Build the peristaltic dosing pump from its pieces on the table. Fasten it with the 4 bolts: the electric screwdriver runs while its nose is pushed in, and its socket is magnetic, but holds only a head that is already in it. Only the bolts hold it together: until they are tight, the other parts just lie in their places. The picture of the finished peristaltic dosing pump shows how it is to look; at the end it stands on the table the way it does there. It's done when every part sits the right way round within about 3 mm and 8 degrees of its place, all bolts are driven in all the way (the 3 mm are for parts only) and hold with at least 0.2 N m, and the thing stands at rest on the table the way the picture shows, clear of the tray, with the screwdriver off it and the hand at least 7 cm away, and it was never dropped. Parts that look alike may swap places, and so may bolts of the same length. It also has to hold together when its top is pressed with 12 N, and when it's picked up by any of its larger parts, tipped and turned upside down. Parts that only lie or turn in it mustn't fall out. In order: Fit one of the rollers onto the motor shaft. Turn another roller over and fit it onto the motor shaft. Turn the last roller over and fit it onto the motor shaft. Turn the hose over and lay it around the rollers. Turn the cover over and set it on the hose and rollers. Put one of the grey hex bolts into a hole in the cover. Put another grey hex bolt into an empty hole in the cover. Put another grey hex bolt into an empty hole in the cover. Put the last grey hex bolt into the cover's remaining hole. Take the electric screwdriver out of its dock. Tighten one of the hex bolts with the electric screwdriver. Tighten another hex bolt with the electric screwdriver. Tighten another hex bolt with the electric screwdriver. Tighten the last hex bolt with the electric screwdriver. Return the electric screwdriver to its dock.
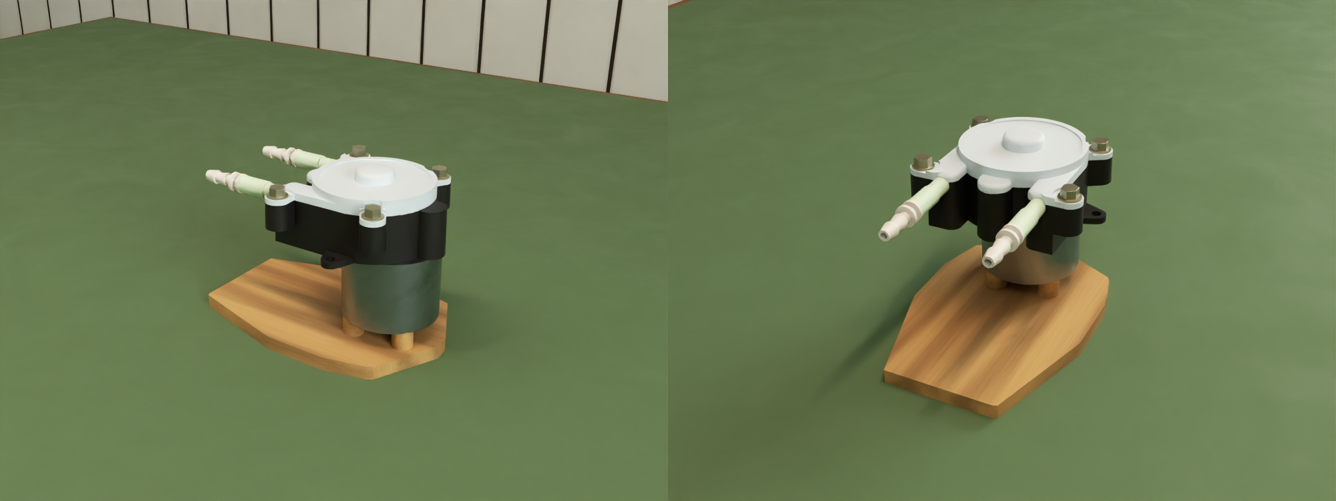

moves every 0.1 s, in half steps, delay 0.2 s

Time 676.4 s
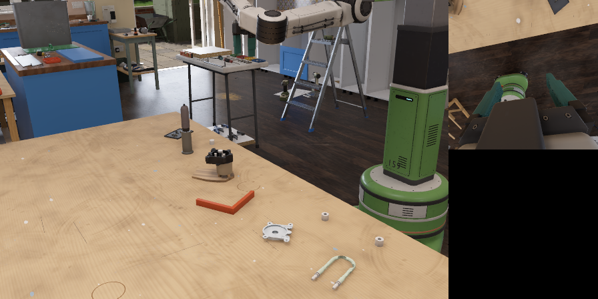C521 R517575713500600500450500587094e537541637

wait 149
R497506498500502500500e502494497
R491520496500506500500e505486489
R479542492500510500460e507476483
R463570486500516500460e510490483
R452588481500522500460
R445596480500526500500e508540496
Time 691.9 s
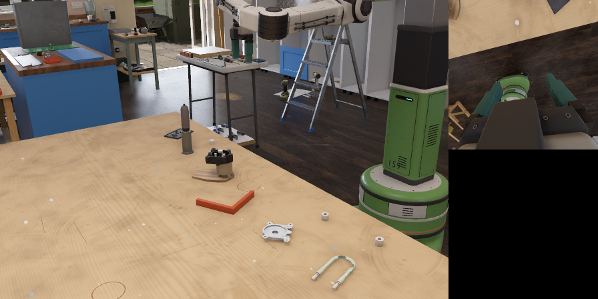C521 R514582712500600500455500589094e537538635

R444596482502526501500
R446592483502524501460
R447590484499524502460
R447592484499526502466
R446594483502526501500
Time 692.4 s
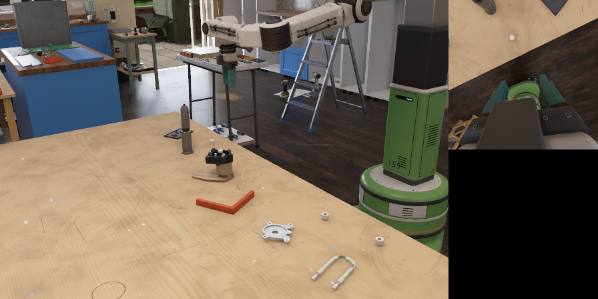C521 R499607707501600500476500597064e539547634

R445598480502526501500
R447596481499526502500
R450594484499524502500
R458578487500520503500
R471552492500514503500
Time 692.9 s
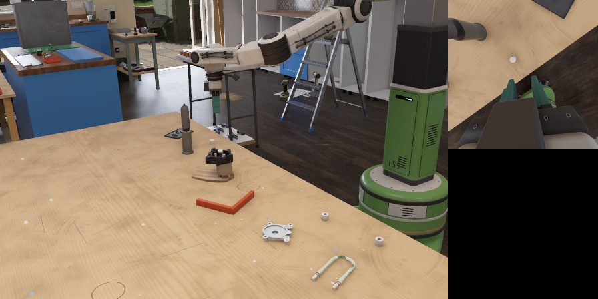C521 R485632702501600500500500600034e539559640

R485526497e496506512
R494510501500502500500
hold
hold
hold
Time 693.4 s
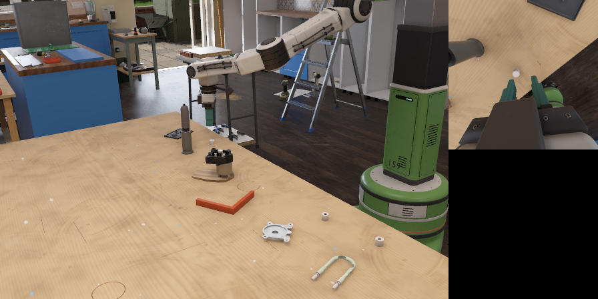C521 R480642700500600500509500600034e539564646

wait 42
R501502498
R502512494
R503526485500502500500
R500544476
R500554473
R501556481
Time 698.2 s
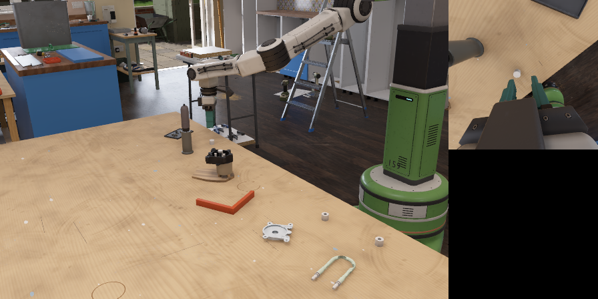C521 R480645699500600500509500600034e539565645

R503548492
R501532498e501512506
R500518500
hold
hold
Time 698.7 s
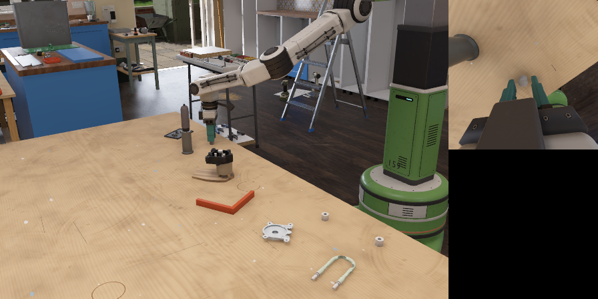C521 R480657695500600500509500600034e542572647

R500498500502500501466
hold
hold
hold
hold
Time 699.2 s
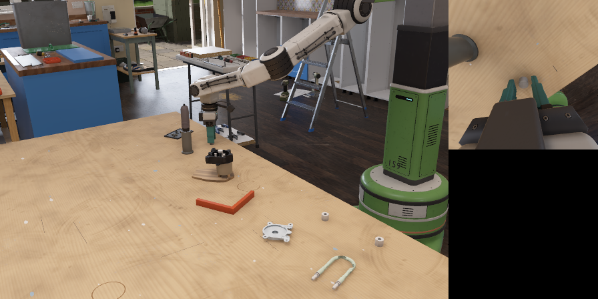C521 R480659694500600500509500600034e542572646

hold
hold
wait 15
R500490500
R502478501500498500500
R504456501500492500500
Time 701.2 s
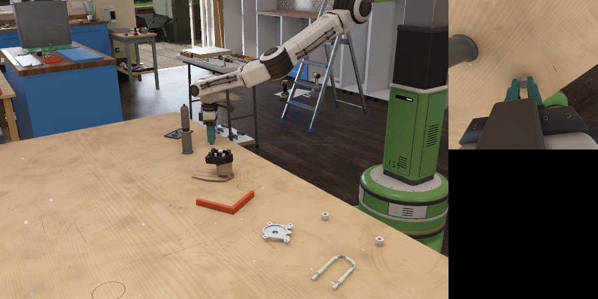C521 R480658695500600500509500600019e542572646

R510436503500484500500
R518416506500476500500e501460468
R529410508498472499500
R540416509498470499500
R549430511501472498500
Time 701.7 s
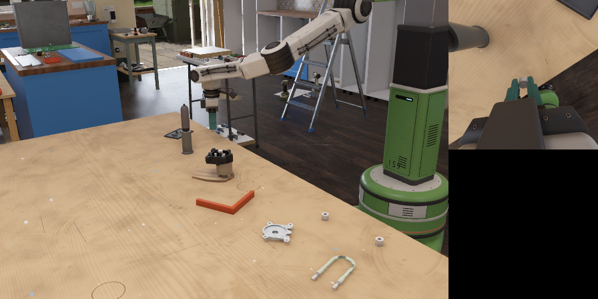C521 R482645695499600500498499600019e542566641

R542452510501480498500
R531474508501486498500e505490486
R518490506
R506496502500498500500
hold
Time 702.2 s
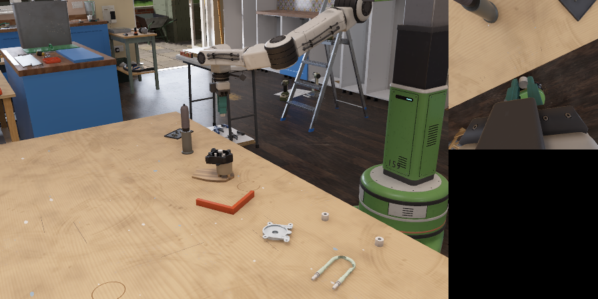C521 R493629698499600500476500597019e544561634

hold
hold
B501501500
B504505500
B509512500
B514520500
